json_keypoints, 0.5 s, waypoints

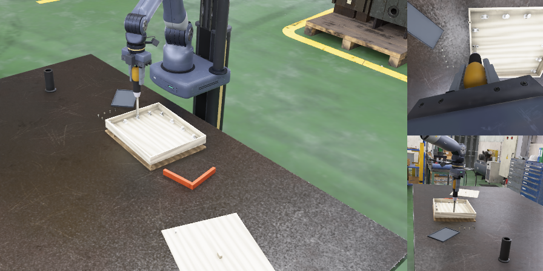R 477 237 199, 0 0 -100, -21 98 0, 36. Base. Camera 1514 1648 1062, -60 -59 -54, -73 68 5
{"arm": {"points": [476.5, 236.8, 319.1, 482.4, 209.5, 199.1, 470.7, 264.1, 199.1]}, "base": [0.0, 0.0, 0.000]}

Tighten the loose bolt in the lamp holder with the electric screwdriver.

{"arm": {"points": [477.8, 247.1, 314.4, 479.8, 237.4, 194.4, 475.7, 256.9, 194.4]}, "base": [0.0, -0.7, 0.000]}
